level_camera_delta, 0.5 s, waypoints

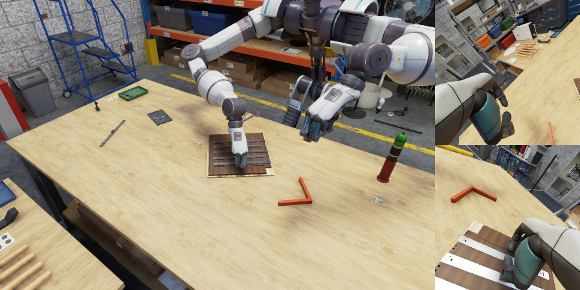R 90 819 956, 9 99 10, -6 11 -99, 5, tips 24 40 133, 27 76 135, 9 54 92. L 282 490 672, 0 100 0, 82 0 58, 5, tips 24 -40 133, 27 -76 135, 9 -55 93. Base. Camera 844, -2 60 80, 100 3 0

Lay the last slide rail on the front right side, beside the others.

R484460507500504500505t500497500i499504501m500500500 L500500500500500500501t500500500i500500500m500500500 B500500500
